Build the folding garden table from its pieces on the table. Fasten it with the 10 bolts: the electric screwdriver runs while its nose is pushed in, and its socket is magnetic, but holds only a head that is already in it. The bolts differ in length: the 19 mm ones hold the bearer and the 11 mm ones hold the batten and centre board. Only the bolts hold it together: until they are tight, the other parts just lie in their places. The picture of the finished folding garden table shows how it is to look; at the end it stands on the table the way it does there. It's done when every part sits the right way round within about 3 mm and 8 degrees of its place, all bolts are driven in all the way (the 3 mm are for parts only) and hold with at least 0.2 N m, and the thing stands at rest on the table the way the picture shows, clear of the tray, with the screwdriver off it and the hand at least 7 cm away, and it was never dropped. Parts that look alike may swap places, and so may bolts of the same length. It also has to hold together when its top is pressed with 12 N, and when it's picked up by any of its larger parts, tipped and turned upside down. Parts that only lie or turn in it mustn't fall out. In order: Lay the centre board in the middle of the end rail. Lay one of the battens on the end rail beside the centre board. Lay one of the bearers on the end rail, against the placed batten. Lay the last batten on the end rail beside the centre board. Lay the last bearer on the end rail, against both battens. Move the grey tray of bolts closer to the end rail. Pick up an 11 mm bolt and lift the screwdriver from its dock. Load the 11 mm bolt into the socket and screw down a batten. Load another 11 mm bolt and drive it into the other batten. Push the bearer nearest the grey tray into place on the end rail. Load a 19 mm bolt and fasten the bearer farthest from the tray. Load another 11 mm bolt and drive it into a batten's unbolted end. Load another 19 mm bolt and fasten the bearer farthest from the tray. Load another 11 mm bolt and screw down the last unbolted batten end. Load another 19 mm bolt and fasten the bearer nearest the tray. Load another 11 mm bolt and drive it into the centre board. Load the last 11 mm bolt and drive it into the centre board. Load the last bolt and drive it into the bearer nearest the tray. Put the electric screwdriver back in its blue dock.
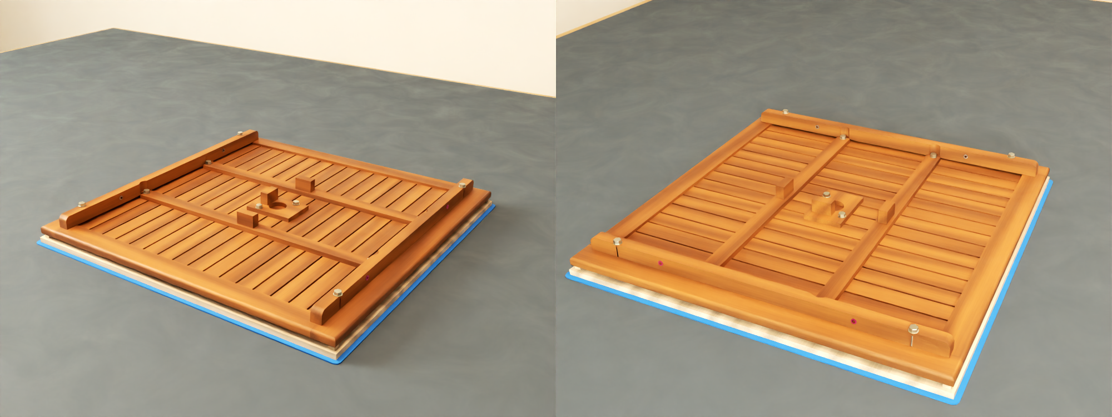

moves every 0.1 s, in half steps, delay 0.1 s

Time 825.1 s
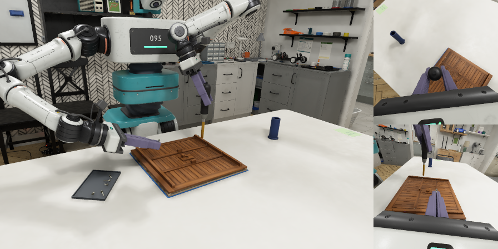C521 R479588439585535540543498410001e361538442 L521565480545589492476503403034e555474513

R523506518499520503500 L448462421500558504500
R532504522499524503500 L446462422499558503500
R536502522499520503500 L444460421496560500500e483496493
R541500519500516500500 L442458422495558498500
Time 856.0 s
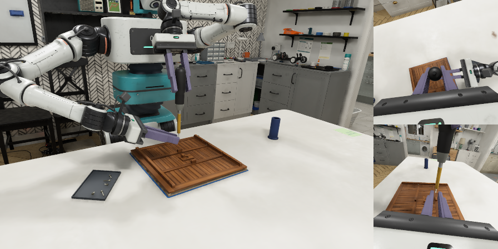C521 R493586446587537534537499407014e367539439 L498547444520588457408502461034e552488504

R461496482511508517500 L507500501
R454500476518514527500 L520502503500502500500
R452504473525520536500 L537508506500506500500
R451510471529526544500 L553514507500508500500
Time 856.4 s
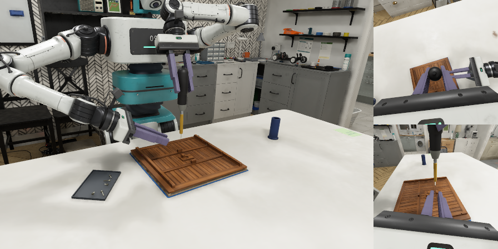C521 R484585442583547531527515405014e361532440 L501547444519588457407502462034e554488505

R451512469531532547500 L571518506502508499500
R448514468530536550500 L582520507502510499500
R447516467527538549500 L589524511500510500500
R448518468526540547500 L590524513500510500500
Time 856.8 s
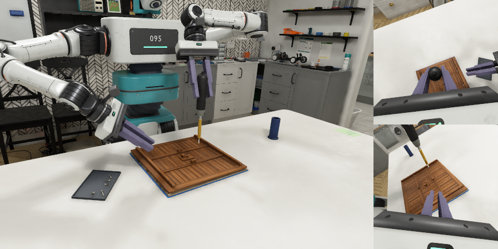C521 R474587435569568525493540409014e359523440 L518552446516588456405502469034e566493515

R448518468524544546500e505474493 L591524512500510500500
R448518468521548545500 L590522510500510500500
R448518468517550543500 L583522509499510498500
R446518469515550542500 L573524507501508497500
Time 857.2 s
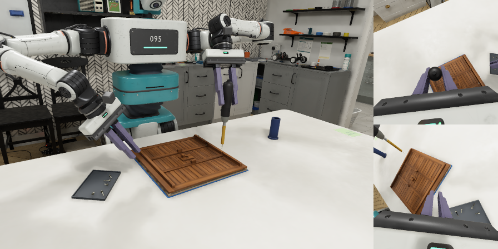C521 R463591427550585518449545427014e359518439 L538558448512588454403502477034e579501531

R445518467510552542500 L555528506502506499500
R446518465508554541500 L536528504500504500500
R448516464504556538500 L519522502
R446518465501556538500 L505514502
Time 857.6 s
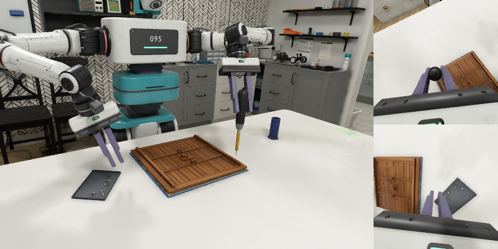C521 R452595419527596509414528458014e361516437 L549564449511588454402502482034e583506540

R450524467499554534500e522490486 L500506500
R455526474497548529500
R465530480494538523500
R474532484496528518500
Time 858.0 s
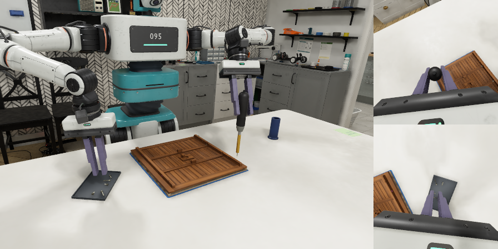C521 R441601411505600502400505495014e366514434 L549566449511588454402503482034e583505541

R486526491498516510500
R495518498
R498510501
R500504500500500500500
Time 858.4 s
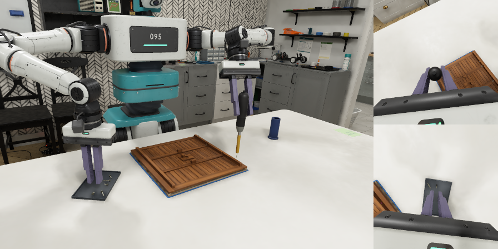C521 R439606410499600500400499505014e369516433 L549566449511588454402502482034e583506541

hold
hold
hold
hold
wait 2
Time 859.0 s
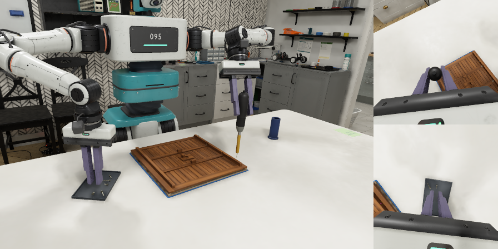C521 R439607410499600500400499505014e369516433 L549566449511588454402502482034e583506541

hold
hold
hold
hold
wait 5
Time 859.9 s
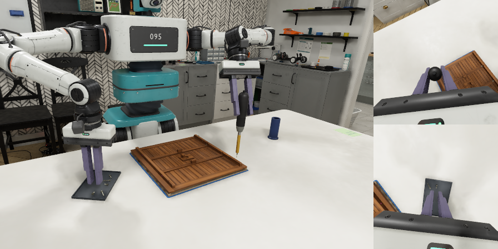C521 R439607410499600500400499505014e369516433 L549566449511588454402502482034e583506541

hold
hold
hold
hold
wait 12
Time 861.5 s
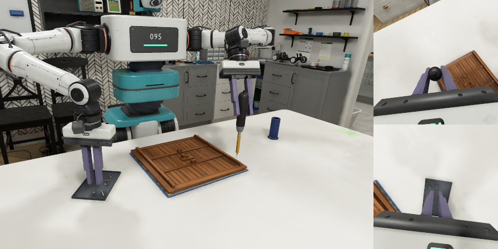C521 R439607410499600500400499505014e369516433 L549566449511588454402502482034e583506541

hold
hold
hold
hold
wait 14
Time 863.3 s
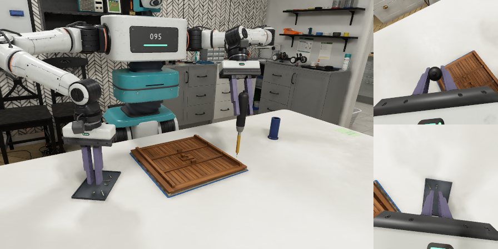C521 R439607410499600500400499505014e369516433 L549566449511588454402502482034e583506541

hold
hold
hold
hold
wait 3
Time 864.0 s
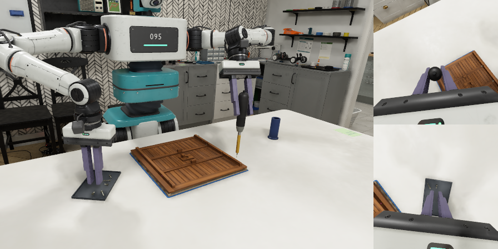C521 R439607410499600500400499505014e369516433 L549566449511588454402502482034e583506541

hold
hold
hold
hold
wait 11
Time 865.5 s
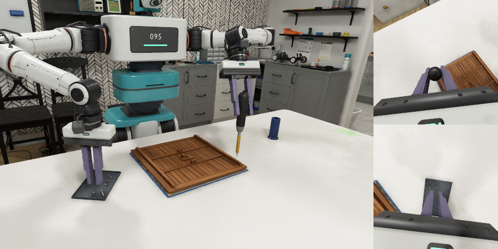C521 R439607410499600500400499505014e369516433 L549566449511588454402502482034e583506541

hold
R500500500500500500495 L500500500
R501506497500498500500 L501506502
R499512494500496500500 L503510501
R497518490500494500504 L502508499
R497520490500494500500 L500506500
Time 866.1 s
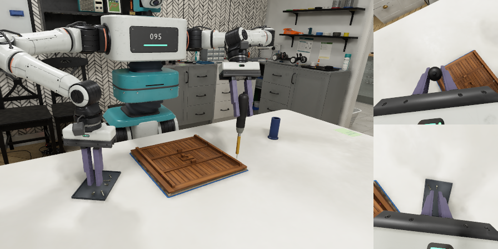C521 R439608409499600500400499504013e369516432 L550567449511588454402502482034e583506541

R498520492498496501500 L498504501
R500518496 L501502502
R499512498 L501502502
R500506500500500500492 L500504500
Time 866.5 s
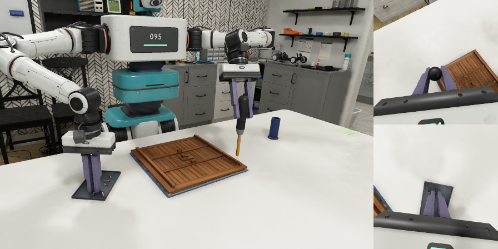C521 R438612407498600500400498500008e371518432 L550568449511588454402503482034e583507541

L500506500
L500506500
L497502499
hold
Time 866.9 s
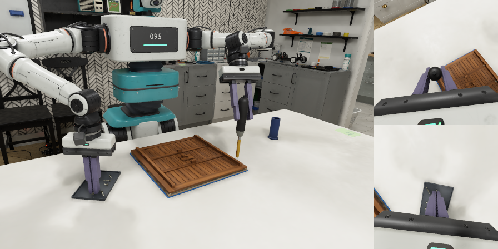C521 R439613407498600500400498500002e371518432 L550570449511588454402502482034e583508541

L502498499
L504498498498502501500
L503496501
L502496504
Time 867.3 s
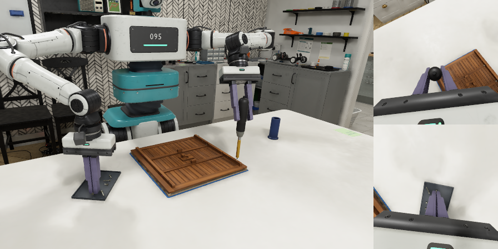C521 R439613407498600500400498500001e371518432 L550570449510588454402502482034e583508541

L497498504
L496498502
hold
L499496498
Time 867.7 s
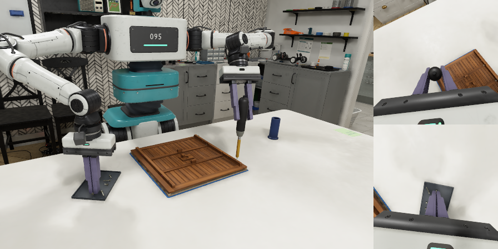C521 R439613407498600500400498500001e371518432 L550570449510588453402502482034e584508542

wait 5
L500498500
hold
hold
hold
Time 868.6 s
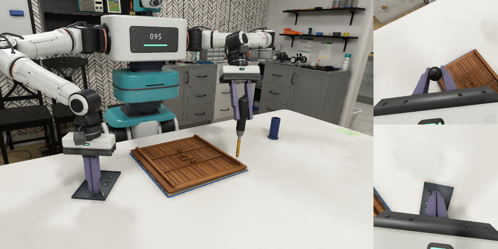C521 R439613407498600500400498500001e371518432 L550570449510588454402502482034e583508541

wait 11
R500500500
R500494500 L500502500
R502484499501498497500 L500506500
R504476500500494496500 L498510501
R510472506503486492500 L498512501
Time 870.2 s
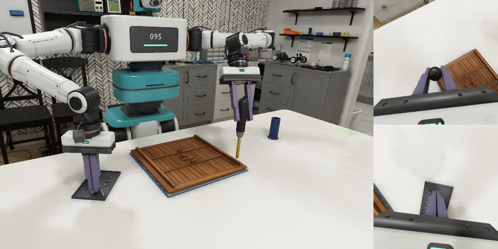C521 R439611407500600500400500499001e370518432 L550571449510588454402502482034e583508542

R521470514505474484500 L500512500
R532472519507462474500 L500514500
R542480526508452467500 L500514500
R549486529507446461500
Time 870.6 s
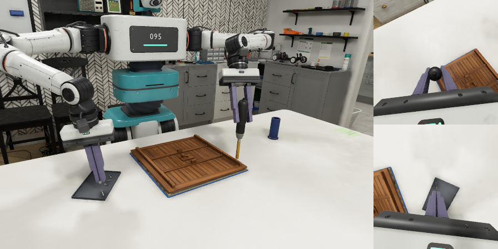C521 R444604411514599505404515476001e366516434 L550572449510588454402502482034e583509541

R548486532502442456500 L500512500
R548484532498442452500
R549482531495446451500
R549482531491448451500
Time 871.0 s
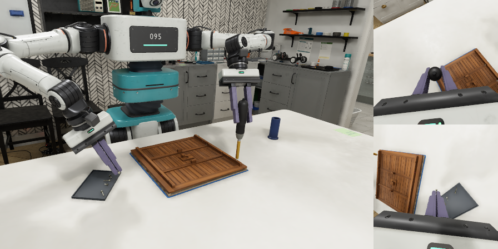C521 R454600419541589518433543440001e361519438 L550572449511588454402502482034e583509541

R548482532485450449500 L500512500
R546480533482452447500
R545480531480454443500
R544480529477458442500
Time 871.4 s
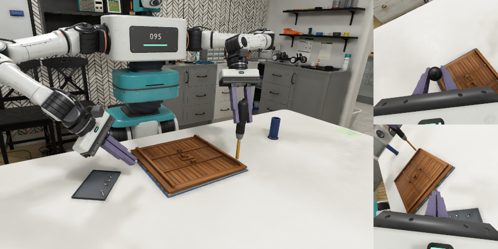C521 R464596427565571529480552417001e358523440 L550573449511588454402503482034e583509541

R545480531473464442500 L502512499
R547480530470468441500
R545480531469470439500e513542504 L500512500
R541480528471476443500
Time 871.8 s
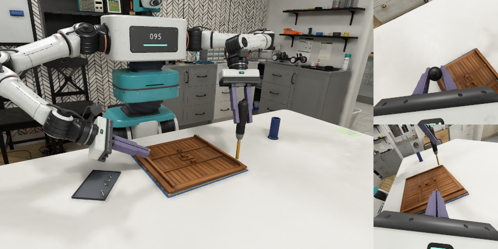C521 R473592434582544537523532408001e359531442 L550573449510588454402502482034e583509541

R534480523472482449500
R525486519477486460500
R518492513484492472500 L499512498
R511496508492496484500
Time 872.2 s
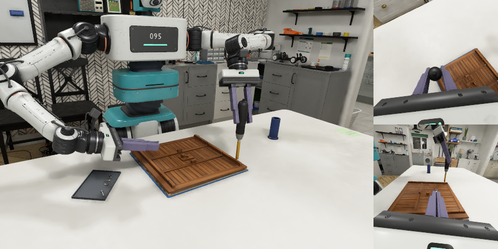C521 R479589438588523541541505409001e362540443 L550573449511588454402502482034e583509541

R504498503496498493500
hold
hold
hold
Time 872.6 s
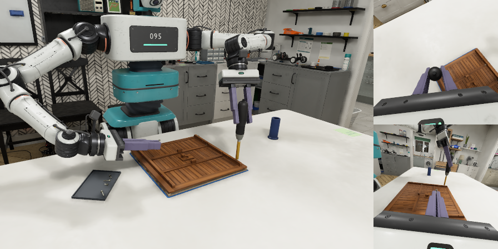C521 R480588439589518542543498410001e363543444 L550573449511588454402503482034e583509541

L500512500
hold
hold
L502512499
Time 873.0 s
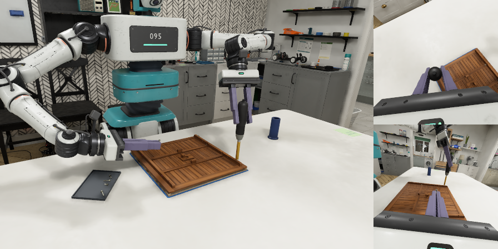C521 R480588439589518542543498410001e363543444 L550573449511588454402503482034e583509541

hold
hold
hold
hold
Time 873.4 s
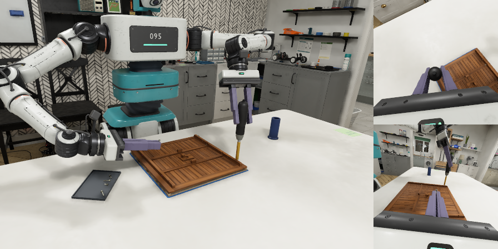C521 R480588439589518542543498410001e363543444 L550573449510588454402502482034e583509541

hold
L500512500
hold
hold
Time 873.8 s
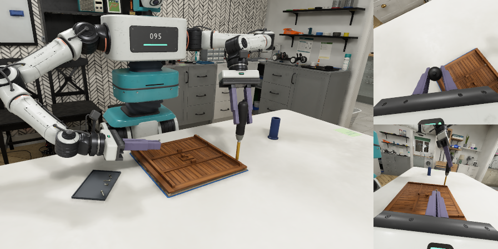C521 R480588439589518542543498410001e363542444 L550573449511588454402502482034e583509541

hold
L500512500
hold
hold
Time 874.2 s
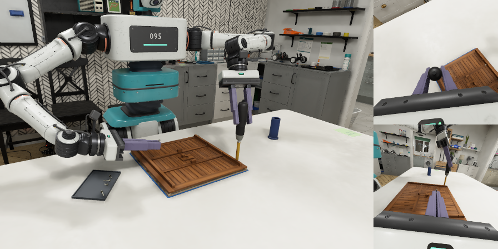C521 R480588439589518542543498410001e363542444 L550574449511588454402503482034e583509541

hold
L500512500
hold
L499512498
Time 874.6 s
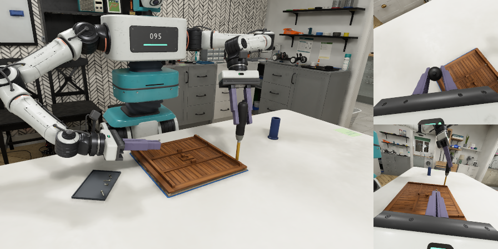C521 R480588439589518542543498410001e363542444 L550574449511588454402503482034e583509541

hold
hold
hold
hold
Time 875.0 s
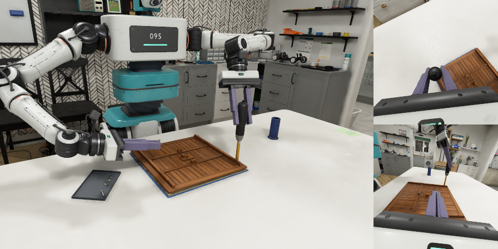C521 R480588439589518542543498410001e363542444 L550574449511588454402503482034e583509541

hold
hold
hold
hold
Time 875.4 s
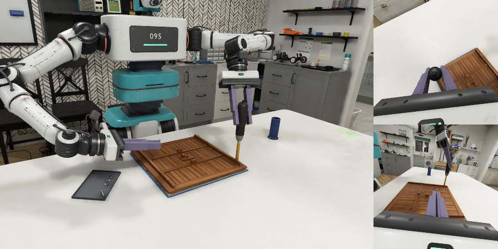C521 R480588439589518542543498410001e363542444 L550574449511588454402503482034e583509541

hold
hold
hold
hold
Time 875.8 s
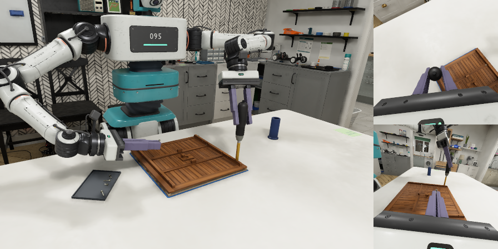C521 R480588439589518542543498410001e363542444 L550574449511588454402503482034e583509541

hold
hold
hold
hold
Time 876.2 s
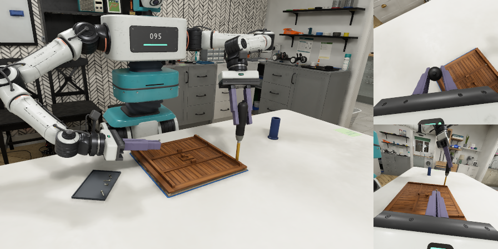C521 R480588439589518542543498410001e363542444 L550574449511588454402503482034e583509541

hold
hold
hold
hold
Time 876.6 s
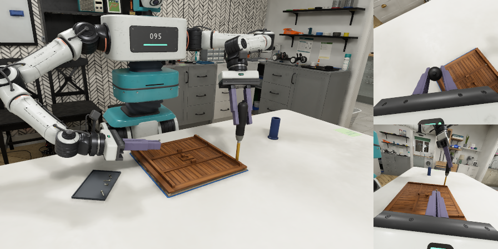C521 R480588439589518542543498410001e363542444 L550574449511588454402503482034e583509541

hold
hold
hold
hold
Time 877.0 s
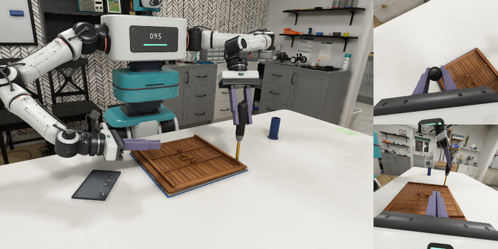C521 R480588439589518542543498410001e363542444 L550574449511588454402503482034e583509541

hold
hold
hold
hold
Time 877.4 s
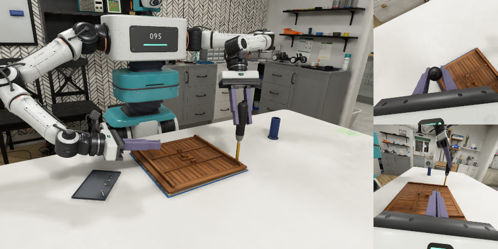C521 R480588439589518542543498410001e363542444 L550574449511588454402503482034e583509541

hold
hold
hold
hold
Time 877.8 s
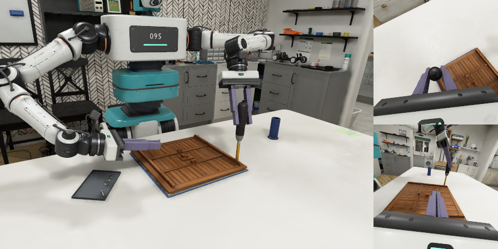C521 R480588439589518542543498410001e363542444 L550574449511588454402503482034e583509541

hold
hold
hold
hold
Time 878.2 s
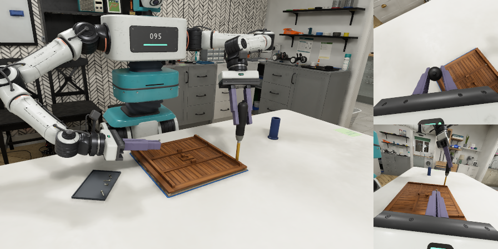C521 R480588439589518542543498410001e363542444 L550574449511588454402503482034e583509541

L500508500
L500502500
L500494500
L499484498
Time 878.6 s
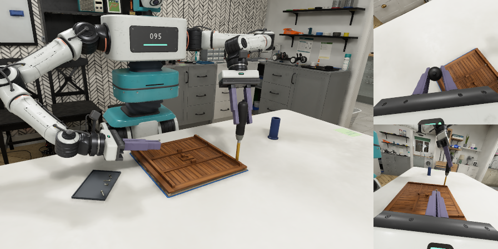C521 R480588439589518542543498410001e363543444 L550573449511588454402503482034e583509541

L490466498
L476448497500498500500
L460452496500496500500
L442456492500496500500
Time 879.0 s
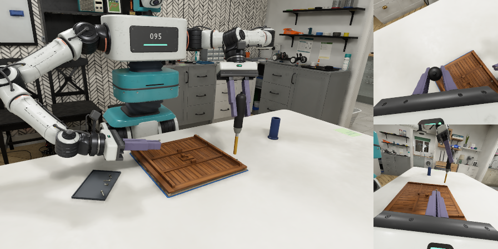C521 R480588439589518542543498410001e363542444 L546566448511588454402502481034e583506540

L422458493500496500500
R501500502 L408462496500494500500
R508502507500504500500 L404464493500494500500
R521504514501510502500 L405464490500496500500e450462429
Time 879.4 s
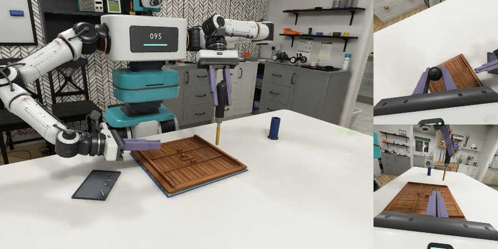C521 R480588439589518542543498410001e363542444 L531558447513588454403502478034e577501527

R536504522501512502500 L406464487500496500500
R547502525501512502500 L407466489498494501500
R550500524500510500500 L417470491
R545498522500506500500 L432476494500496500500
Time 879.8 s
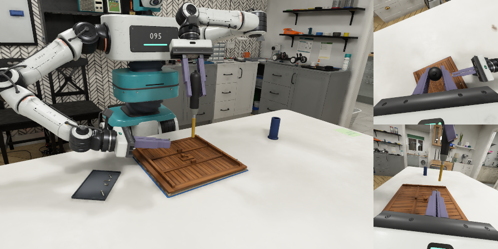C521 R489589444592519534535500406001e364544445 L508550445515588455404503473034e564493512

R532498515 L453482497
R519496506 L470488498
R510498502 L487494500499500503500
R503500501
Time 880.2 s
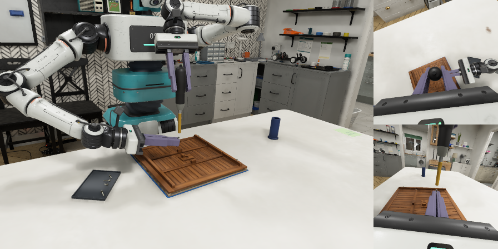C521 R495588447593519532533500406001e367547444 L498546444516588455404503472034e555489504

hold
hold
hold
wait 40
R500496500500498500500
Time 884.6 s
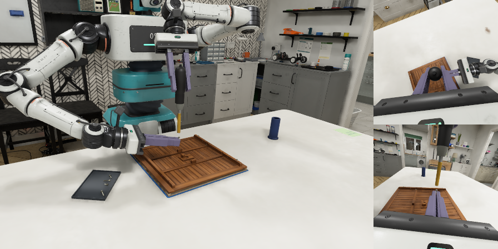C521 R495588447593519532533500406001e367547444 L498547444515588455404502471034e556489505

R498488501500490500500
R498484501500486500500
R499486503500490500500
R500488500500494500500
